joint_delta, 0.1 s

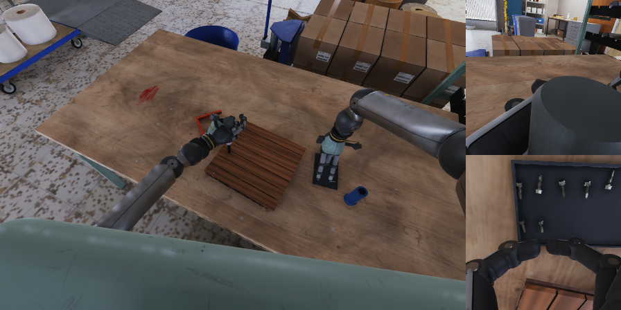R joints 69 32 -96 56 -66 -6 -64, 602 -298 29, 0 0 -100, -100 4 0, 5, tips 0 -12 129, 23 102 129, 0 10 131, -23 103 129. L joints 6 20 -26 90 -13 10 111, 634 44 191, 77 -64 2, -64 -77 4, 0, tips 0 -3 137, 23 31 54, 0 16 78, -23 34 49. Torso joints 816. Base. Camera 121 8 768, 51 7 -86, 14 -99 0

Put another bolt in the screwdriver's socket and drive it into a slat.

R498496494489507506480499t500501499i500500500m500500500r500500499 L500498499487501518496500t500486493i499459467m501472441r501454470 B500500500
